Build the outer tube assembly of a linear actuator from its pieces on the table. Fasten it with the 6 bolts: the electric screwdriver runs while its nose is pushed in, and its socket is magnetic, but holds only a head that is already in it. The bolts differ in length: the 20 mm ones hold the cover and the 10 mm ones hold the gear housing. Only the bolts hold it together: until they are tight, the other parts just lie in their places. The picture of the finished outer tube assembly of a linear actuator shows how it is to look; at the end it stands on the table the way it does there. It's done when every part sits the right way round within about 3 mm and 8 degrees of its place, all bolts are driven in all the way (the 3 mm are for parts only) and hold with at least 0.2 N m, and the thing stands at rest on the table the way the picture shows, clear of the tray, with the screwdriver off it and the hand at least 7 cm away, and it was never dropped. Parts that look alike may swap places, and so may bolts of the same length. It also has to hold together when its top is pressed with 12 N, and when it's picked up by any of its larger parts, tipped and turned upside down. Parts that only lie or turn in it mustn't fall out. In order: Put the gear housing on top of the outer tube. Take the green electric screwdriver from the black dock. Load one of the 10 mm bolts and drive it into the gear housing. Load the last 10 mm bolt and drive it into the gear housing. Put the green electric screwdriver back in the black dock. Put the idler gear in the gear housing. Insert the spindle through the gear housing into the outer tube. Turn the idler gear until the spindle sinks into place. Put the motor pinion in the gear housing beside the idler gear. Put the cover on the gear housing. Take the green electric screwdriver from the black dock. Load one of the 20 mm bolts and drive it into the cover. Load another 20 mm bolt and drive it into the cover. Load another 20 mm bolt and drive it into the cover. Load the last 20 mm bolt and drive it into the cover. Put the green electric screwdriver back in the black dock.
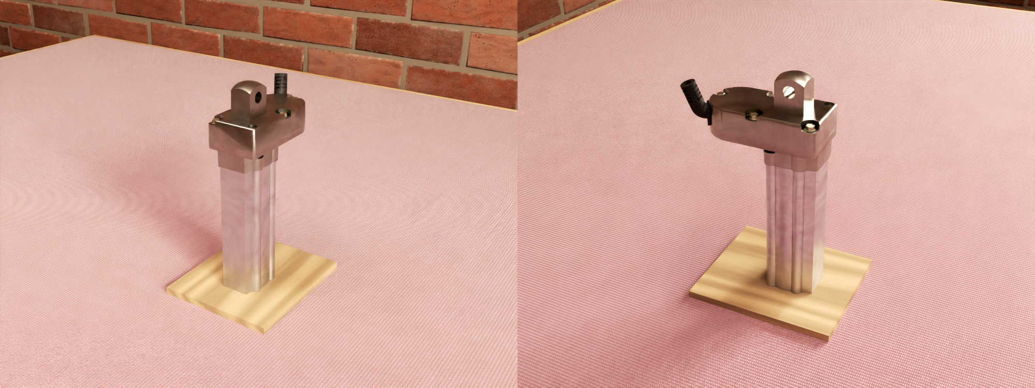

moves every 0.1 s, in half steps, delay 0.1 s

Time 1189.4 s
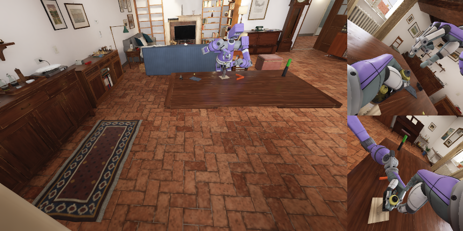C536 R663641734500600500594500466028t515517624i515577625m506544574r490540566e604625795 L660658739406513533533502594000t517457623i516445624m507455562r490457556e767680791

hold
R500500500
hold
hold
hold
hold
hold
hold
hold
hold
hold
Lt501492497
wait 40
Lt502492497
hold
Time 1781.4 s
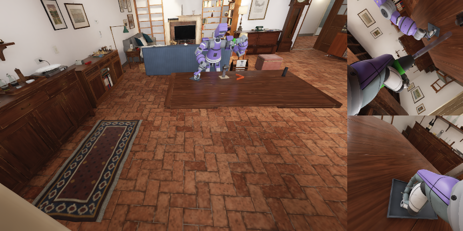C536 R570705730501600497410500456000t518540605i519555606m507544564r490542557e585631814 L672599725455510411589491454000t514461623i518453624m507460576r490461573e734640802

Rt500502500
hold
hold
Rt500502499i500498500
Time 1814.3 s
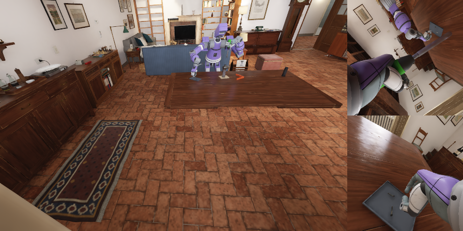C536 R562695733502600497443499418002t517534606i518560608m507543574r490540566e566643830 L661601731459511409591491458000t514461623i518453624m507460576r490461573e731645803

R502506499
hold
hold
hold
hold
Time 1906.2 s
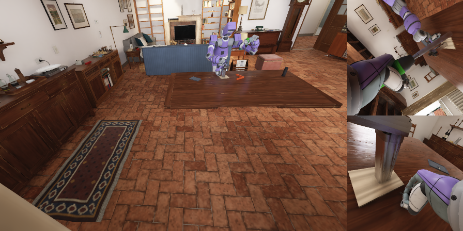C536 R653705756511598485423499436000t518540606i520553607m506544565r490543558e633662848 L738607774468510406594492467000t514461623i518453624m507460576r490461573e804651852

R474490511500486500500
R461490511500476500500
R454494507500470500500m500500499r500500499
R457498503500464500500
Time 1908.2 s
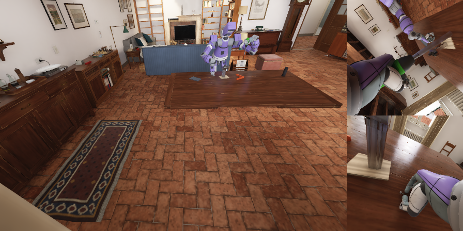C536 R635705758517598494474499404003t518534606i518560608m506544569r490541561e614659857 L738607774468510406594492467000t514461623i517453624m507460576r490461573e804651852

Rm500500502r500500503
R498492501m500500502
R498484501r500500501
R500474500m500500502
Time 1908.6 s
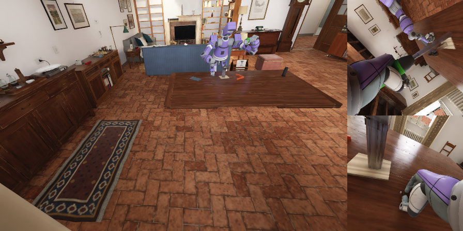C536 R635705758517598494474499404003t518534606i518561608m506544572r490540566e614659857 L738607774468510406594492467000t514461623i517453624m507460576r490461573e804651852

R500468500
R500478500
hold
hold
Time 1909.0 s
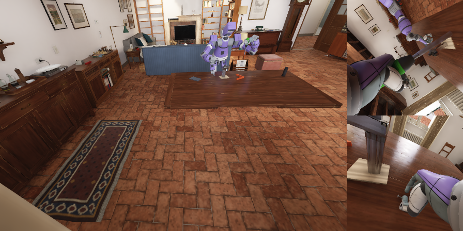C536 R635700758517598494473499404003t518534606i518561608m506544574r490540566e613657857 L738607774468510406594492467000t514461623i517453624m507460576r490461573e804651852

hold
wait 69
R506496508t500501500i500499500
R516492519t500503499i500496499m500500498r500500498e484498512
R527486536t500506497i501494497m500500497r500500497
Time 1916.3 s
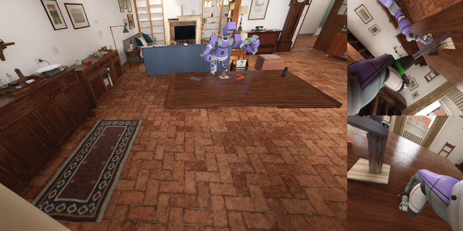C536 R636699759517598494474499404003t518534606i518560608m506544574r490540566e613657857 L738607774468510406594492467000t514461623i517453624m507460576r490461573e804651852

R537478553t500499500i500500501m500500501r500500501
R548474566t499498501m500500502r500500502
R555474571i499503502
R559474574
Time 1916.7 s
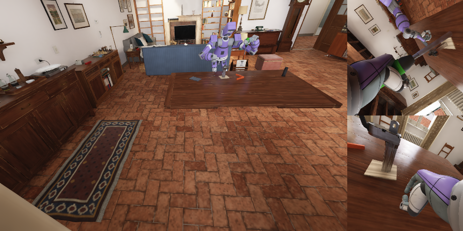C536 R644694770517598494473498404001t518535606i519559608m506544574r490540566e607658862 L738607774468510406594492467000t514461623i517453624m507460576r490461573e804651852

R555474571
R546478557
R536482545
R522490527
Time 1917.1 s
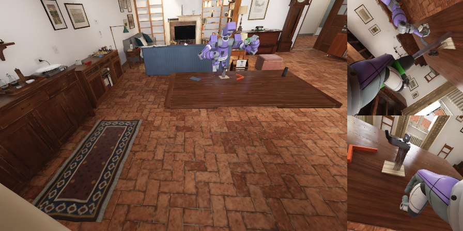C536 R654689783517598493473498404002t517535606i518559608m506544574r490540566e605660867 L738607774468509406594492467000t514461623i517453624m507460576r490461573e804651852

hold
hold
R500498500
hold
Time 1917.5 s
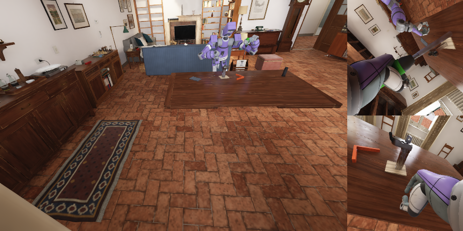C536 R657688786517598494473499404002t517535606i518559608m506544574r490540566e605660867 L738607774468510406594492467000t514461623i517453624m507460576r490461573e804651852

hold
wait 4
B504496500
B513489500
R497502499499500498500 B523481500
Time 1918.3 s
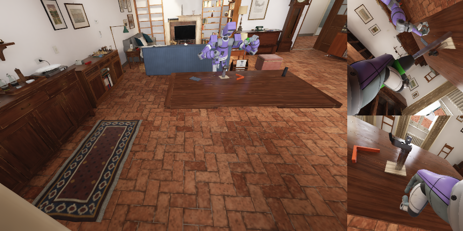C536 R656688786517598494473499404002t517535606i518559608m506544574r490540566e604660867 L737607774468509406594493467000t514461623i517453624m507460576r490461573e804651851

B531475500
R496504497 B536470500
B539467500
B538468500
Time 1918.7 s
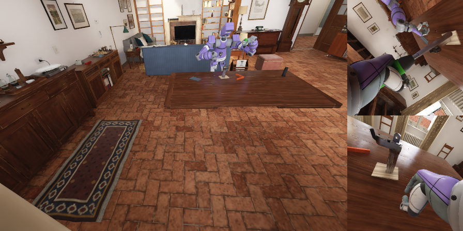C536 R644688773518598494473499404002t517535606i518559608m506544574r490540566e593660856 L725607761468509406594492467000t514461623i517453624m507460576r490461573e793651840

B534472500
B528477500
B520483500
B510491500
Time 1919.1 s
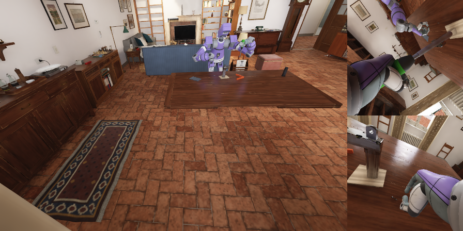C536 R631688760518598494473499404002t517535606i518559608m506544574r490540566e580661842 L712607747468510406594492467000t514461623i517453624m507460576r490461573e779651826

hold
hold
hold
hold
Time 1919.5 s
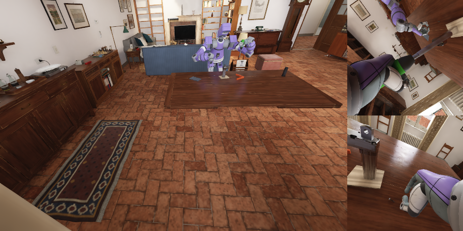C536 R630688759518598494474499404002t517535606i518559608m506544574r490540566e577660840 L711607747468509406594492467000t514461623i517453624m507460576r490461573e777651824

hold
hold
hold
hold
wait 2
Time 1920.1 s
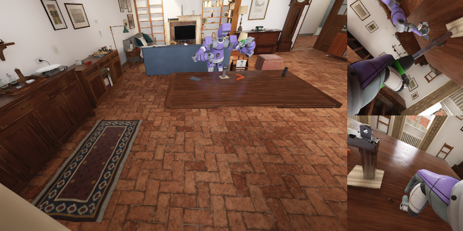C536 R630688759518598494473499404002t517535606i518559608m506544574r490540566e577661840 L711607747468510406594492467000t514461623i518453624m507460576r490461573e777651824

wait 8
R500502500
R504518498
R505536497
R508544498
R505540497
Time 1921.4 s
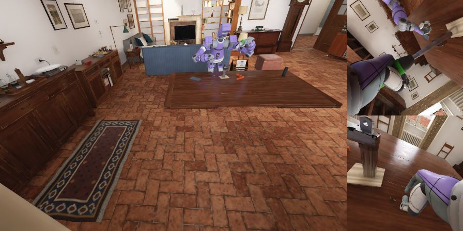C536 R631693758518598494474499404002t517535606i518559608m506544574r490540566e578662840 L711607747468510406594492467000t514461623i518453624m507460576r490461573e777651824

R504524498
hold
hold
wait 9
Li505524487
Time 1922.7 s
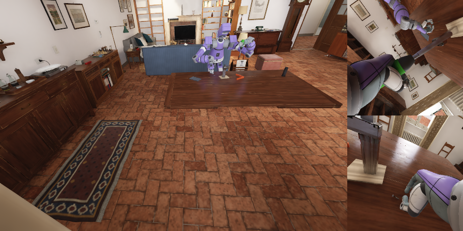C536 R631697758518598494474499404002t517535606i518559608m506544574r490540566e579664841 L711607747468510406594492467000t514461623i518453624m507460576r490461573e777651824

hold
hold
Li505525486
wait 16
R503504501
R513510498500504500500
R521518498500508500500
R528526497501510502500
R528530497501510502500
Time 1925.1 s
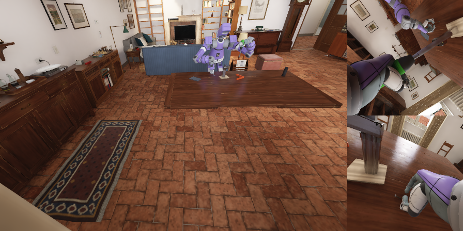C536 R633699758518598493471499404002t517535606i518559608m506544574r490540566e582666840 L711607747468510406594492467000t514461623i518453624m507460576r490461573e777651824

R517526498
R504518500
hold
hold
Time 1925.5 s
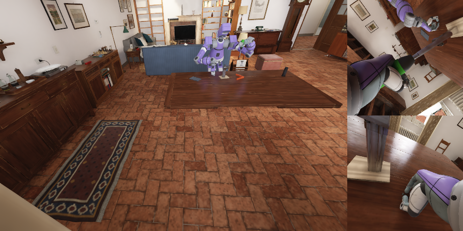C536 R637705757517598493467499406002t517535606i518559608m506544574r490540566e586669839 L711607747468510406594492467000t514461623i518453624m507460576r490461573e777651824

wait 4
R500500500
hold
hold
Li505525486
R500502500
R500504500
R500506500
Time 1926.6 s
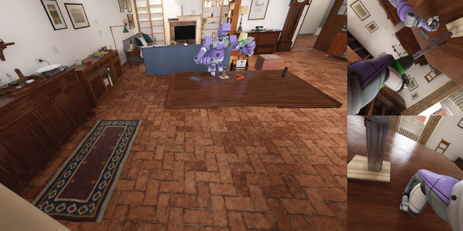C536 R637705757517598493467499406002t517535606i518559608m506544574r490540566e586669839 L711607747468510406594492467000t514461623i517453624m507460576r490461573e777651824

hold
R501506502
Rt500499501
R500504500t500501501i500499500
Rt500502500i500498499
Rt501504499i501496499m500500497r500500497
Ri501497498
Rt501503499m500500497r500500497
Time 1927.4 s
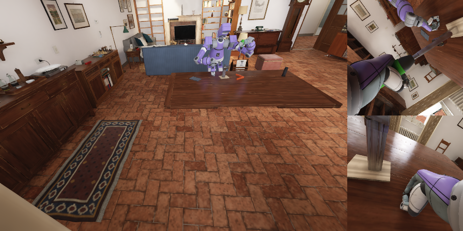C536 R637705757517598493467499406000t517536605i518558607m506544573r490540566e586670840 L711607747468510406594492467000t514461623i517453624m507460576r490461573e777651824

Ri500498499m500500497r500500497
R498502501i500499500m500500497r500500497
Rt500501500m500500497r500500497
R500502500t500501500i500499500m500500497r500500497
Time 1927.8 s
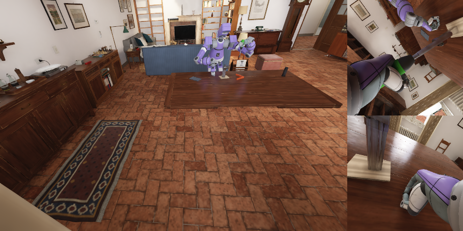C536 R637706757517598493467499406000t518539604i519555606m507544569r490540561e586670840 L711607747468510406594492467000t514461623i517453624m507460576r490461573e777651824

Rm500500497
Rt500502500i500499500m500500497r500501498
R500504500m500501498
Rr500501499
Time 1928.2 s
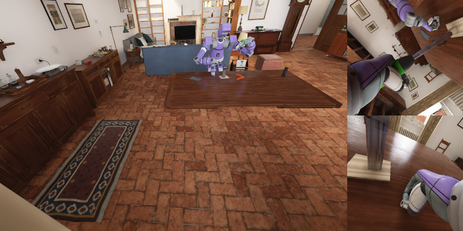C536 R637706757517598493467499406000t518540604i519554606m507544565r490541558e586670840 L711607747468510406594492467000t514461623i517453624m507460576r490461573e777651824

Rr500501500
Ri500499500
hold
R500502500
hold
R500504500m500500501
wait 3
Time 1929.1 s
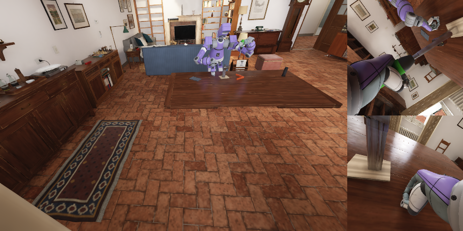C536 R637706757517598493467499406000t518540604i519554606m507545565r490542558e586670840 L711607747468510406594492467000t514461623i517453624m507460576r490461573e777651824

hold
Re591598540
hold
Ri500498500m500500499
hold
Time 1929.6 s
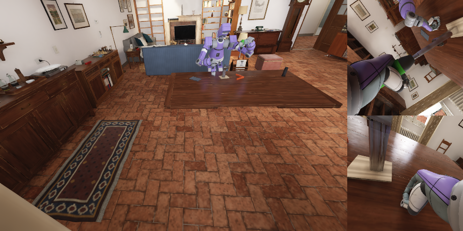C536 R638706757517598493467499406000t518541604i519554606m507545565r490542558e596681844 L711607747468510406594492467000t514461623i517453624m507460576r490461573e777651824

R498504501500502500500
Rt499502500r500500499
hold
R498502501i500498499r500501499
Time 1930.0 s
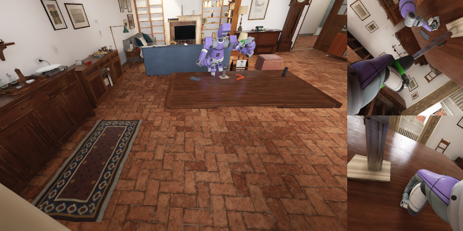C536 R637706757517598492466499406000t518540605i519554606m507545564r490542557e597682845 L711607747468510406594492467000t514461623i517453624m507460576r490461573e777651824

Rm500500499
R498502501
hold
hold
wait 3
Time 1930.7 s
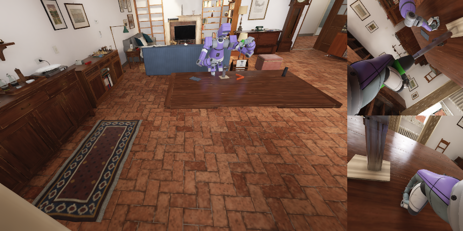C536 R637706757517598493466499406000t518541605i519554607m507545563r490543557e597682845 L711607747468510406594492467000t514461623i517453624m507460576r490461573e777651824

hold
Re521514507
Rt500502499
hold
hold
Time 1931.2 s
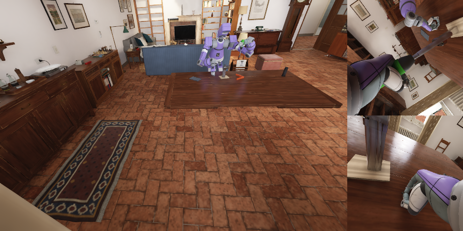C536 R637706757517598493466499406000t518541605i519554607m507545563r490543557e600684846 L711607747468510406594492467000t514461623i517453624m507460576r490461573e777651824

hold
hold
hold
hold
hold
hold
hold
hold
hold
hold
hold
hold
hold
hold
hold
hold
hold
Rt501502500
hold
hold
hold
hold
hold
hold
hold
hold
hold
Ri500497499
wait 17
R501496502
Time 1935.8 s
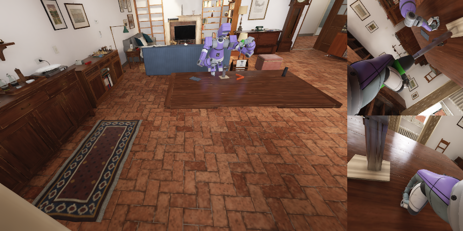C536 R637705757517598493466499406000t518541605i519554607m507545563r490543557e600684846 L711607747468510406594492467000t514461623i517453624m507460576r490461573e777651824

R500480500
R500460500t500503499i501497498
R502440499
R500436500i501496498
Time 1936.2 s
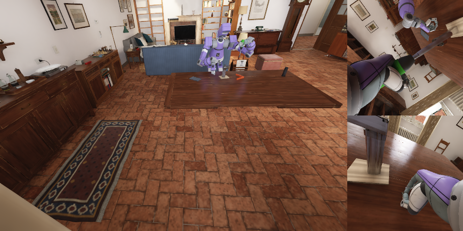C536 R637700758517598493466499406000t518541606i519554607m507545563r490543557e600683844 L711607747468510406594492467000t514461623i517453624m507460576r490461573e777651824

R499444498
R499464498
R500482500
hold
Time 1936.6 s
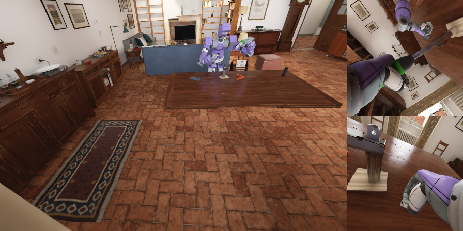C536 R637690757517598493466499406000t518541606i519554607m507545563r490543557e600679840 L711607747468510406594492467000t514461623i517453624m507460576r490461573e777651824

hold
R500500500
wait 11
R504500500500496500500
R515498499498490496500e493496499
R533496499495480494500e487494500
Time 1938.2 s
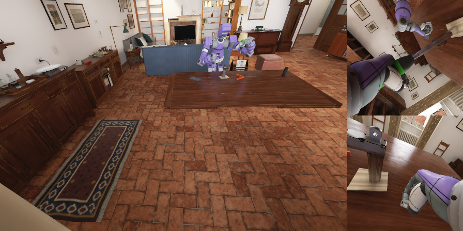C536 R638690757518598493468499405000t518541606i519554607m507545563r490543557e600679839 L711607747468510406594492467000t514461623i517453624m507460576r490461573e777651824

R550496502492470488500e483492502
R565494506492460484500e481490503
R573492513492454479500e477488503
R585488523491450473500e474486502
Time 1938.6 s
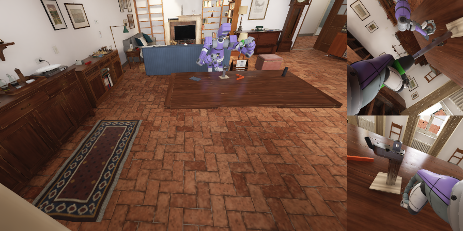C536 R650688758528596494491496400000t518541606i519554607m507545563r490543557e597677839 L711607747468510406594492467000t514461623i517453624m507460576r490461573e777651824

R589484532493448468500e472482503
R587478540496450464500e473478500
R580472545500454460500i500497498e472476498
R577466551502458454500e471474496
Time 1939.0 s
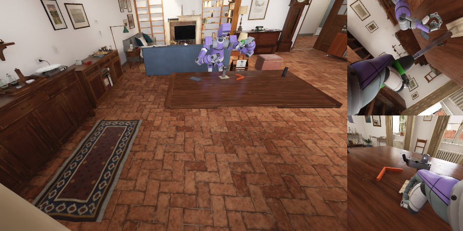C536 R669684766550587504526490404000t518541606i519553607m507545563r490543557e591674839 L711607747468510406594492467000t514461623i517453624m507460576r490461573e777651824

R566458552506464453500e470472497
R553450548507474452500e470470497
R539442539510484448500e467468501
R525438528512494447500e464464504
